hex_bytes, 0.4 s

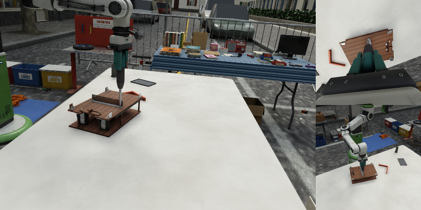R -135 247 1049, 0 100 0, -42 0 -91, 32. Base. Camera 1266, 2 36 93, 100 -7 0

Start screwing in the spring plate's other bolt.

7F97F883E800800800FFF800800800
